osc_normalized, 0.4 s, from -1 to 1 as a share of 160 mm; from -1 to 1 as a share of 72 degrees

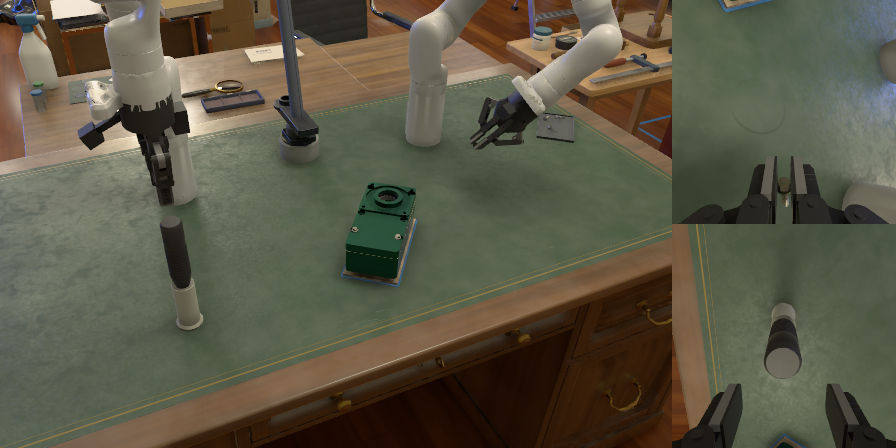R 475 -401 301, 0 0 -100, -100 0 0, 54. L 320 316 136, -35 -57 -75, -80 -23 55, 9. Camera 1319 -482 829, -73 32 -60, 40 91 0

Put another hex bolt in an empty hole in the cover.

[0.000, 0.000, 0.000, 0.000, 0.000, 0.000, -0.27, 0.190, -0.515, 0.059, -0.185, -0.094, -0.129, 0.81]
